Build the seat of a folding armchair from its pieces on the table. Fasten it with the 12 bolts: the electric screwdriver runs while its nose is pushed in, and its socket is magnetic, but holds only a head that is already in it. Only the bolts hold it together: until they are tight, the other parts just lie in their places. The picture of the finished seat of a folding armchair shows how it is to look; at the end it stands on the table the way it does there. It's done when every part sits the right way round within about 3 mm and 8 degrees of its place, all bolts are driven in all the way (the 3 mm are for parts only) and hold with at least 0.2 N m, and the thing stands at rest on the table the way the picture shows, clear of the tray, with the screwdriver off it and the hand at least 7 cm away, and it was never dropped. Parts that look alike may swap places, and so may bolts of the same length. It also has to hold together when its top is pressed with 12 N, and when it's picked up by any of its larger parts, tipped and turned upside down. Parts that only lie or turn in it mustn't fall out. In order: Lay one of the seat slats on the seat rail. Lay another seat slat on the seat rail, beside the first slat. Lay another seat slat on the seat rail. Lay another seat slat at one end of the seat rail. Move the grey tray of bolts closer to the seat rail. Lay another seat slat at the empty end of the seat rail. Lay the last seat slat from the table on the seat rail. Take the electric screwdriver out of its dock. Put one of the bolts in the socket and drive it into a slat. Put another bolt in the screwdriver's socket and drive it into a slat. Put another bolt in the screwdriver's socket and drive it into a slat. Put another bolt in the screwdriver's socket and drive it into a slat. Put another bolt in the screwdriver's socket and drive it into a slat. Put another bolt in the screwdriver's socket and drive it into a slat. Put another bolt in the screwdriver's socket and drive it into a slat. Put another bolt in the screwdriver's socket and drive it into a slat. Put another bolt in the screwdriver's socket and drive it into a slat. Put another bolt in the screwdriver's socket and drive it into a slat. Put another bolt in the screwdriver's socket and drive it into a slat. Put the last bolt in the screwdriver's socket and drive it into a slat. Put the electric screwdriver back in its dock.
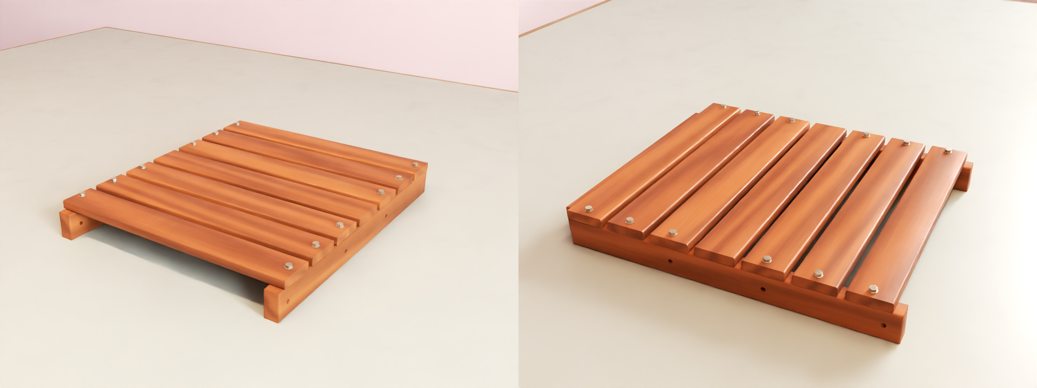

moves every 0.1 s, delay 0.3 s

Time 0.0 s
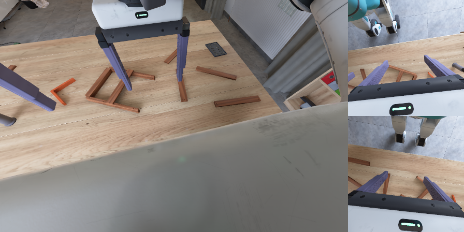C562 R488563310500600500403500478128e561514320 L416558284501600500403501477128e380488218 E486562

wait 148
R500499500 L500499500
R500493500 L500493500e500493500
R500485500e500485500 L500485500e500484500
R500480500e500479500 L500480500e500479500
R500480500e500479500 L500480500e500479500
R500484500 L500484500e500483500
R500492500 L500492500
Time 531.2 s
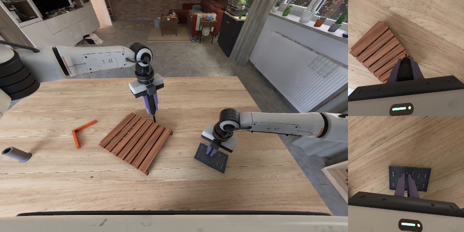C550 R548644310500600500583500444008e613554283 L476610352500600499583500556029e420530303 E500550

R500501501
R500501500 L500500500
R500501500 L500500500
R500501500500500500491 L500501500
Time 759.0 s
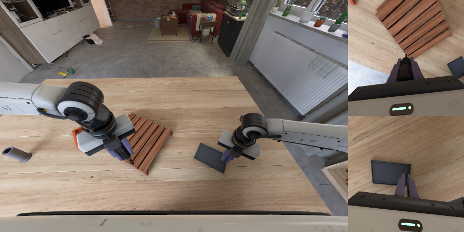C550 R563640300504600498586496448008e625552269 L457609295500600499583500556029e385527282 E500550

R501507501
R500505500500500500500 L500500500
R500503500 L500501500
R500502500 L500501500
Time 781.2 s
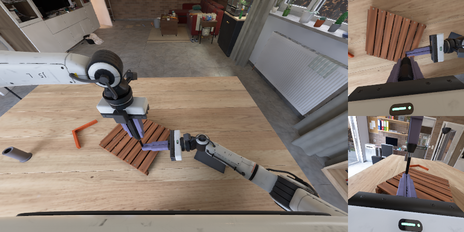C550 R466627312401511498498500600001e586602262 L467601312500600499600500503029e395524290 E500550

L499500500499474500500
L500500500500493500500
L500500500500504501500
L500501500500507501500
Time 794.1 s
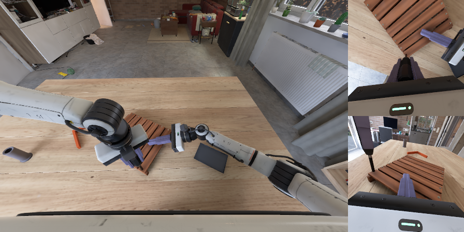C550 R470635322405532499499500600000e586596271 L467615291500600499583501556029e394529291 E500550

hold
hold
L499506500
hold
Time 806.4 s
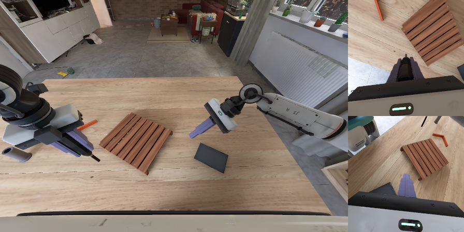C550 R523612317439578486458483589000e618563274 L422598295501600499584500555029e366532248 E500550

R549480504505498484500 L450496503
R548479504504498484500 L451497503500501501500
R547478504504499484500 L451498504e500508486
R547477504504501485500e507480494 L450499505
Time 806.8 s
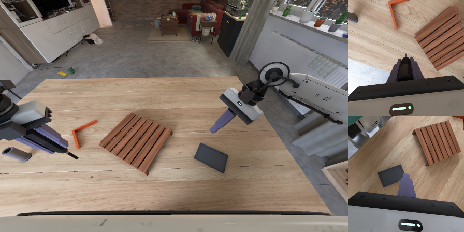C550 R544604319462592491449487585000e623553272 L400597297501600499584500554029e363537234 E500550

R546476504503502486500 L450498505
R543476505502502487500 L451496506
R536480504502502489500 L451497506501501501500
R526485503502501492500 L451497507
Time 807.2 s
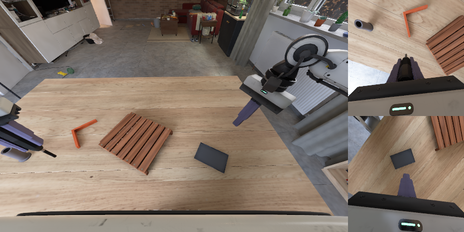C550 R565593320484599497447494585000e627544269 L378596299501600499585500553029e363539227 E500550

R517490501501501495500 L450497506
L450496507
R502499500500500499500 L451496507
L450497506500501502500
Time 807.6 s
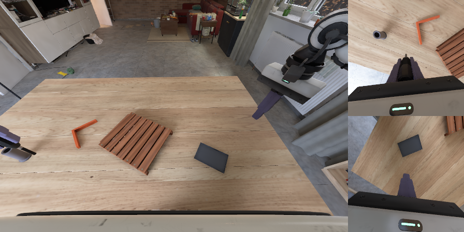C550 R579585322498600500448499586000e629539266 L356595302502600499585499553029e363538227 E500550

L453497505e502491523
L461497506
L468497505
L472497504e504492523
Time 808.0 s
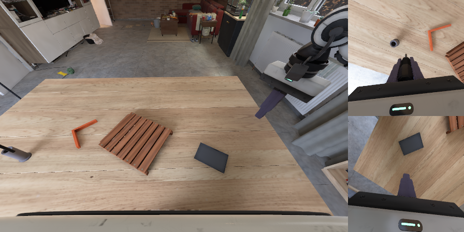C550 R580585322499600500449500586000e629539266 L334594304501600499585499552029e364536235 E500550

Re499502502 L477497504
L488498503e503495513
Re499502502
Le500496501
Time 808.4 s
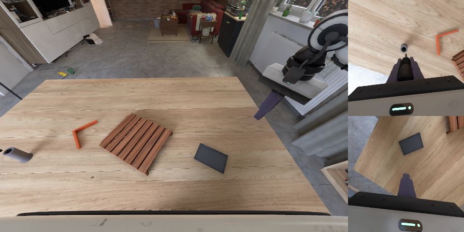C550 R580586322499600500449500586000e629539266 L320595306501600499585499552029e365534245 E500550

hold
hold
hold
hold
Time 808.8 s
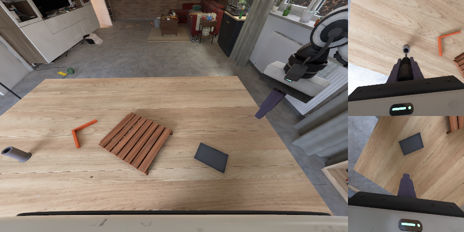C550 R580585321499600500449500586000e629538266 L318594306500600499585501552029e366532248 E500550

hold
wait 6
L499504503
L496511506
L496520506
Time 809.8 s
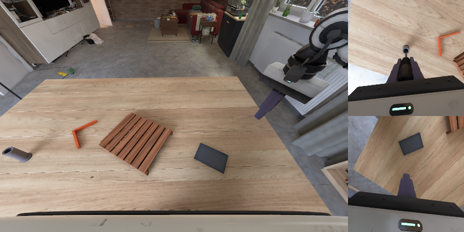C550 R580586322499600500449500586000e629538266 L318594306500600499585500552029e366532248 E500550

L497526504
R500500500 L498530502
L500533502
L500529501
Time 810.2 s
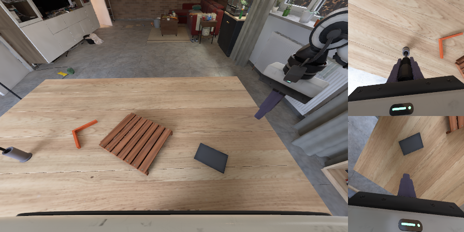C550 R580586322499600500449500586000e629538266 L317601308500600499585500552029e367533252 E500550

L500521500
L499515499
L499511500
L500508500
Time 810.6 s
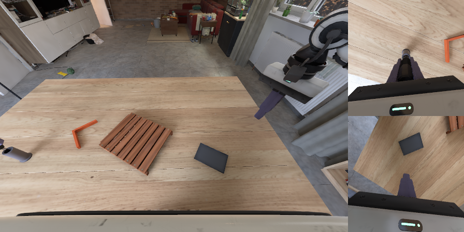C550 R580586322499600500449500586000e629538266 L316615309500600499585500552029e368537254 E500550

L500506501500501500500
L500504500
L500503501
L500504501
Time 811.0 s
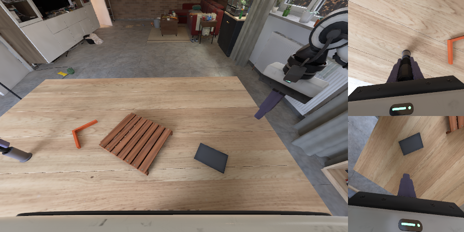C550 R580586322499600500449500586000e629538266 L316620309500600499586500552029e368540256 E500550

L499503501
L499502501
hold
hold
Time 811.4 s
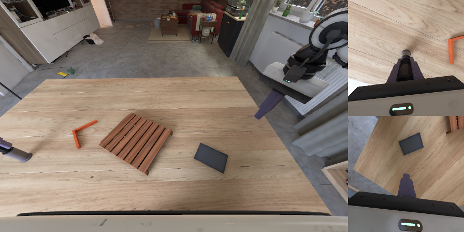C550 R580586322499600500449500586000e629538266 L317622309501600499586500551029e368541257 E500550

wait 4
L498502502501500500523
hold
hold
hold
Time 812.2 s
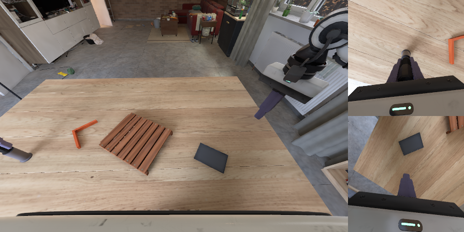C550 R580586322499600500449500586000e629539266 L317622309501600499586500551029e368541257 E500550

hold
hold
L500499499
L500493499
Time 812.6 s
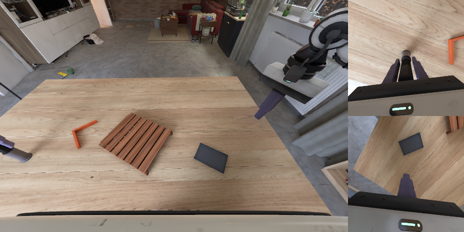C550 R580586322499600500449500586000e629538266 L316623309501600500586499551052e369541257 E500550

L500484500
L500472500
L501462500
L501457500
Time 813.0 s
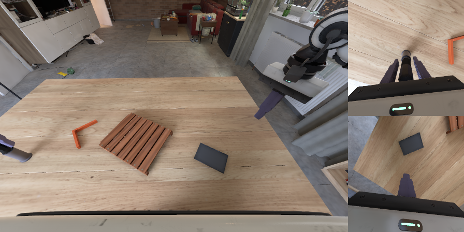C550 R580586322499600500449500586000e629538266 L316621309501600500586499551052e368541256 E500550

L500455500
L501456500
L501459499
L501468499
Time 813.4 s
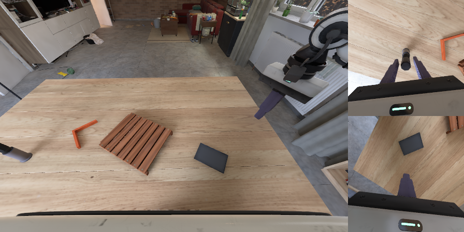C550 R580586322499600500449500586000e629538266 L316603309500600500586499551052e367535253 E500550

L500479500
L500490500
L500497500
hold
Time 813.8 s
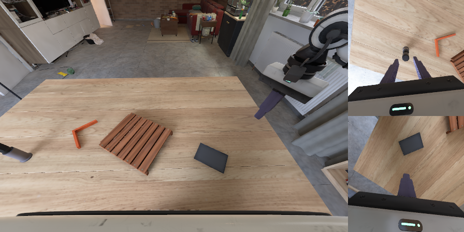C550 R580586322499600500449500586000e629538266 L316588309501600500586499551052e368530254 E500550

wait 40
R500500500500500500540
R500500500500500500540
R500500500500500500540
R500500500500500500540
R500500500500500500540
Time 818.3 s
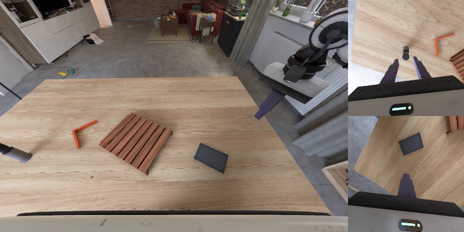C550 R580586322499600500449500586000e629538266 L316586309501600500586500551052e368529255 E500550

R500500500500500500529
hold
hold
hold
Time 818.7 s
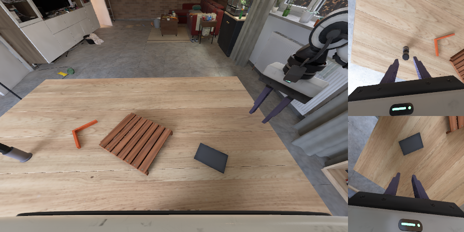C550 R580586322499600500449500586050e629538266 L316586309501600500586500551052e368529255 E500550

hold
hold
hold
hold
